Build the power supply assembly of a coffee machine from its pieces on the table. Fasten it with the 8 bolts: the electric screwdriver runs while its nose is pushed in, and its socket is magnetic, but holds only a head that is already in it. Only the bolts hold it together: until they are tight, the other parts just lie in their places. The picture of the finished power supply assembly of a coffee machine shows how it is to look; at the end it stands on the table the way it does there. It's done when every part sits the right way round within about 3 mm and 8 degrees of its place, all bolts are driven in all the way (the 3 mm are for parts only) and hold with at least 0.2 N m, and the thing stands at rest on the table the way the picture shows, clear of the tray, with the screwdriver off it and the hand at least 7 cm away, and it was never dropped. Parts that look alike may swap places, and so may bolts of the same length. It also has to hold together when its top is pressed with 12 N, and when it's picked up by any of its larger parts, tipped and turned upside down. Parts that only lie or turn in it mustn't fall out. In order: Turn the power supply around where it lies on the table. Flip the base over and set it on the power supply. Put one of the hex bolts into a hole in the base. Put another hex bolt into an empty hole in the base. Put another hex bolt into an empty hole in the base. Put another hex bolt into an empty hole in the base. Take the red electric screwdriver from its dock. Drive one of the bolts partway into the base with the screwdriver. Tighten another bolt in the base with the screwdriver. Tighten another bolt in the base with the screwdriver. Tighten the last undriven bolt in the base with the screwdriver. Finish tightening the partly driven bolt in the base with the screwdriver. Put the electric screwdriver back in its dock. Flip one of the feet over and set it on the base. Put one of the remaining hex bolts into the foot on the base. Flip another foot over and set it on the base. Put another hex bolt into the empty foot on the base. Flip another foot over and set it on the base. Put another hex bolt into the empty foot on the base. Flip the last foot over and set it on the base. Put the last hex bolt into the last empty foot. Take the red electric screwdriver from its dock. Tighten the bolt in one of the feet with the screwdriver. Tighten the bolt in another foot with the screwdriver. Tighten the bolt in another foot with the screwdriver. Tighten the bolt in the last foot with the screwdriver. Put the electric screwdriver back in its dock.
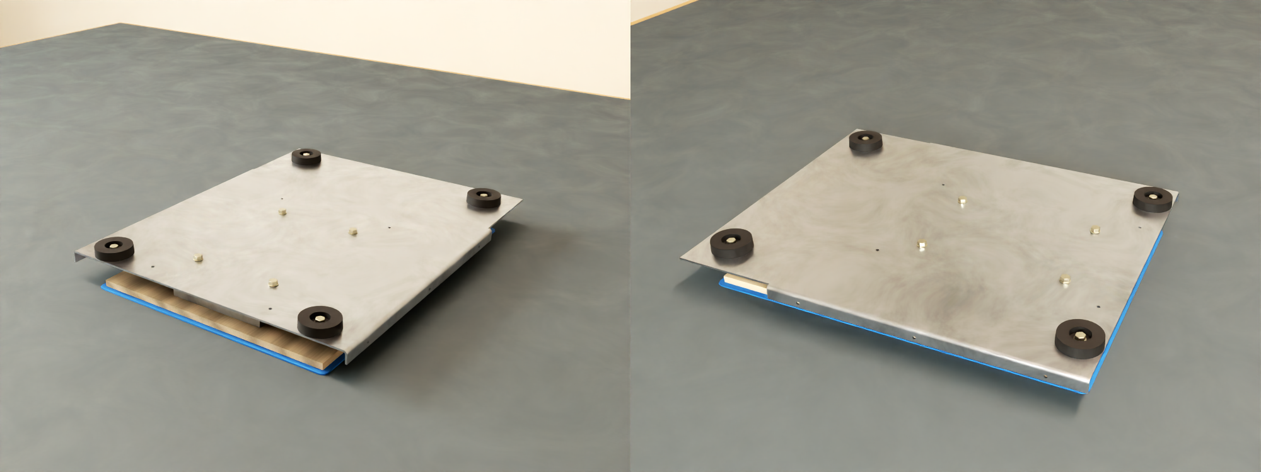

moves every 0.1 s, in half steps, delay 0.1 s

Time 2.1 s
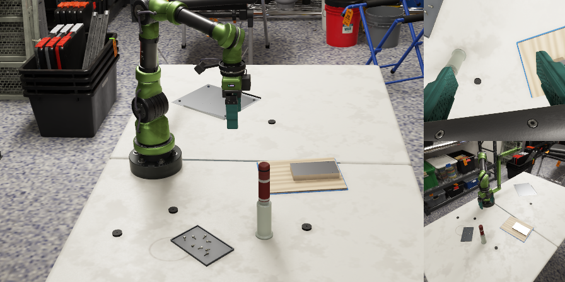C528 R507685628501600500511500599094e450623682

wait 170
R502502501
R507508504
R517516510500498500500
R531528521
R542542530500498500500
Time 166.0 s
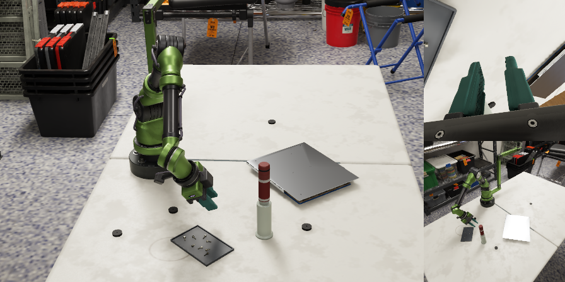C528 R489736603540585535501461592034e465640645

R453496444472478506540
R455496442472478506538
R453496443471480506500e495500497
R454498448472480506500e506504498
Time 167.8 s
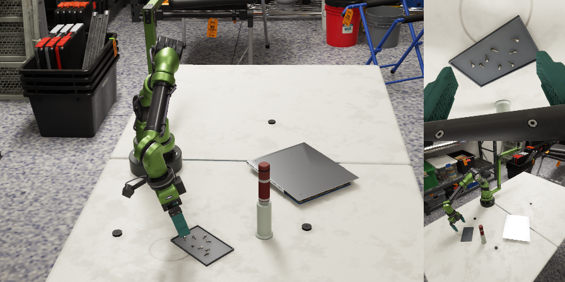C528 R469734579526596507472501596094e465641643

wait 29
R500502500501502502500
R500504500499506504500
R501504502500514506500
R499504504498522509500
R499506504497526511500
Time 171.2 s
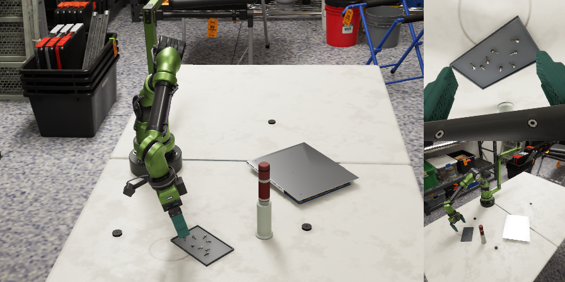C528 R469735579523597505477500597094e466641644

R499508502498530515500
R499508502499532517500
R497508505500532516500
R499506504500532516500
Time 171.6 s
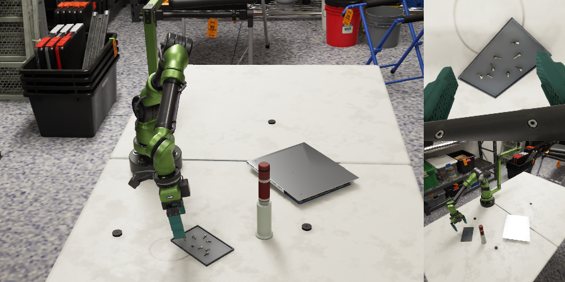C528 R469736580513599500500500600094e471641647

R499506504502532516500
R498506507504532515500
R498508507504534515500
R498508507504532515500
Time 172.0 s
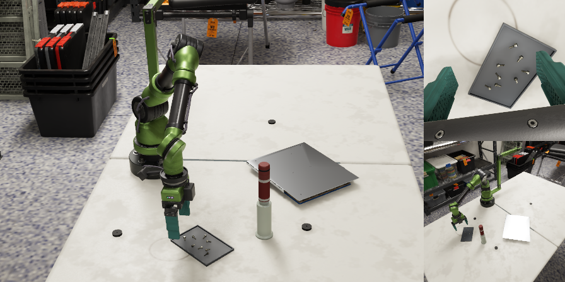C528 R469738581501600500524500597094e478643649

R498508509506532515487
R500508508506532515500
R500506506506532515460e532530495
R500506508508532512460
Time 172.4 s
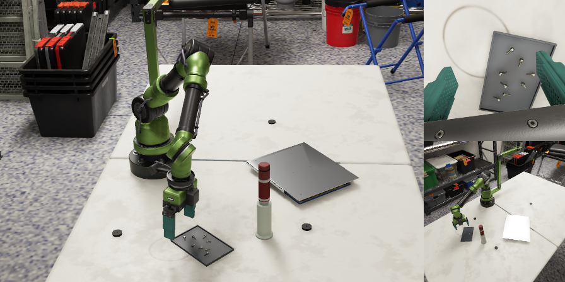C528 R468740583490599506548500588094e484648649

R500506508510532512460
R501506510511532511460
R501506510511532511472
R501506510511532511500
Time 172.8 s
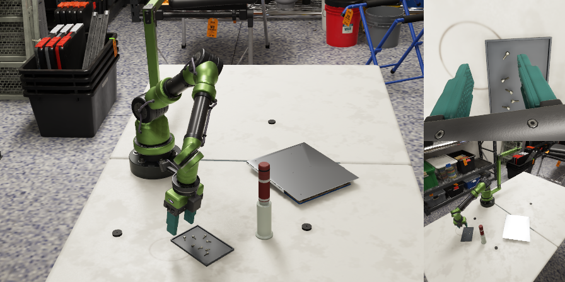C528 R468741585483597516568500573047e489654646

R501506510513534511500
R503506510513534509500
R503504510513532509500
R503504512514532506500
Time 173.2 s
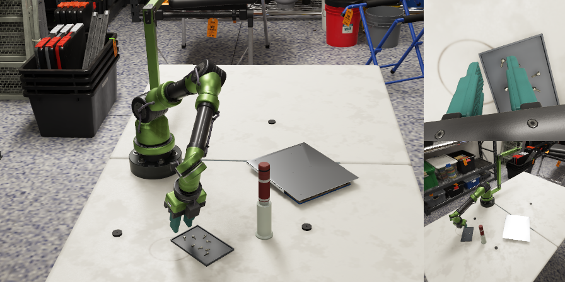C528 R469742587482594530585500553030e491660642

R503506512514532506500e497530476
R505506511514532506500
R503504512516532506500
R503508512514528504500
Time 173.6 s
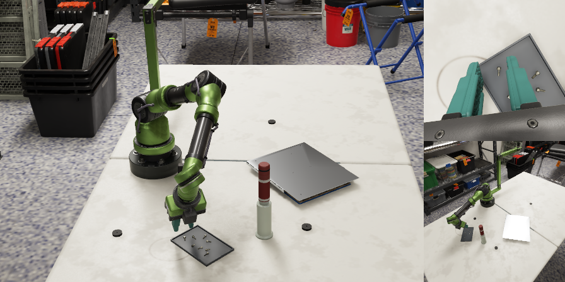C528 R470743590486588544595500530030e490666637

R500516508511522503500
R500522506506514500500
R499524502
R500518500500500500500
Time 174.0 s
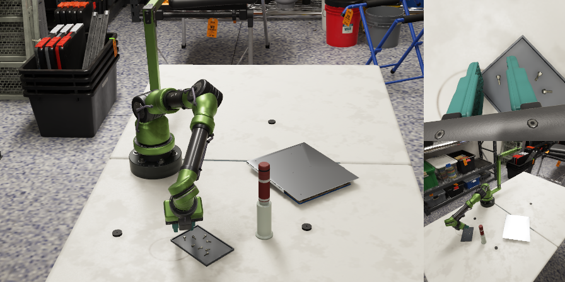C528 R470746592493584554599500513030e488670632

R500508500
hold
hold
hold
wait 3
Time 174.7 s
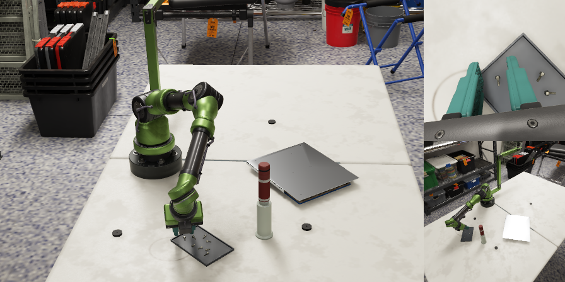C528 R470749592493584554599500513030e488671632

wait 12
R500500500500500500484
hold
hold
hold
hold
hold
R500502500
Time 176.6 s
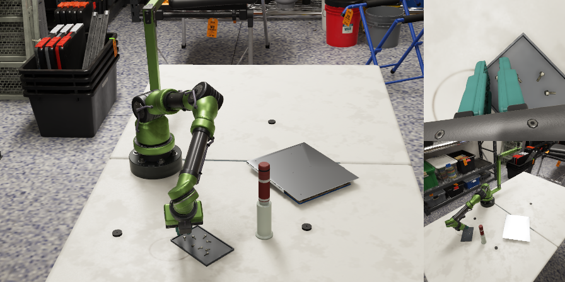C528 R470749592493584554599500513014e488671632

R500508500
R502512499500502500500
R500514500
R499512498
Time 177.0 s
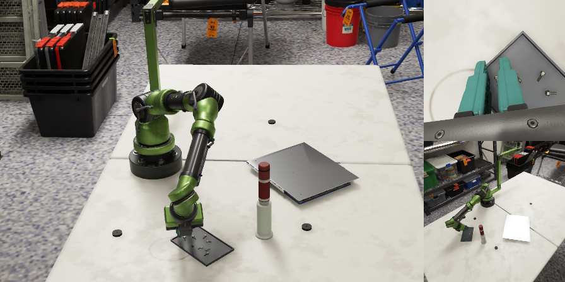C528 R470751592493584554599500513014e488672632

R500508500
R500506500
hold
R500504500500500500486
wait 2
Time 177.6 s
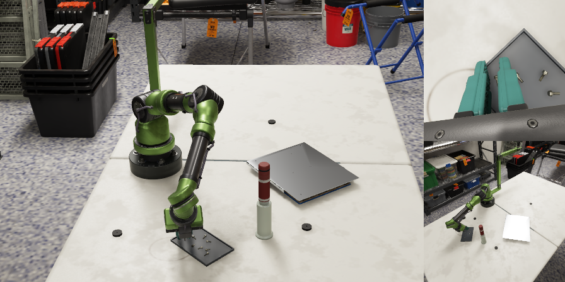C528 R470752591493584554599500512014e488673631

hold
hold
hold
hold
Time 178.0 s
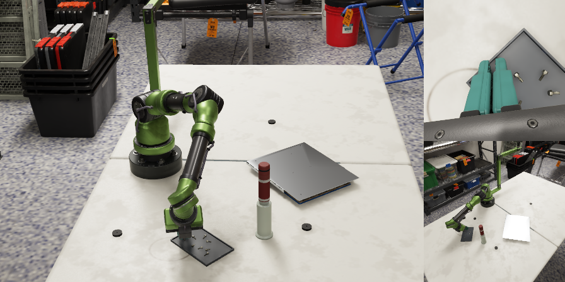C528 R470752591493584554599500512006e488673631

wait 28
R501500502500500500505
R502490501
R505480503
R509474510500502500500
R519476524501508498500e515480523
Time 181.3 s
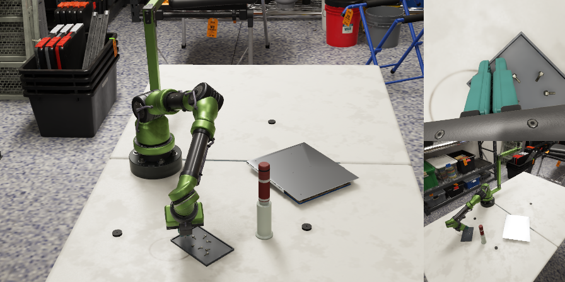C528 R471749592493584554599500512006e488672632

R537486542501516498500
R550498559499520498500
R557502569499524498500
R560502575501526498500
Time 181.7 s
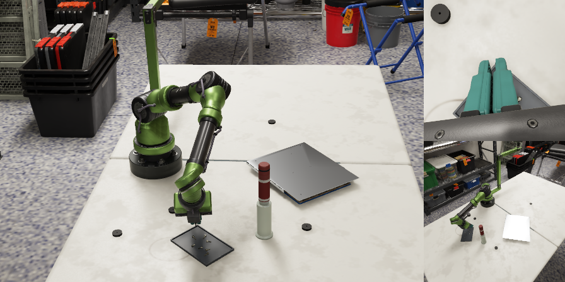C528 R480747602502584554600498499006e493667639

R561502576502524499500e539484566
R559502577500524500500
R559502577501522502500
R554500574502520501500
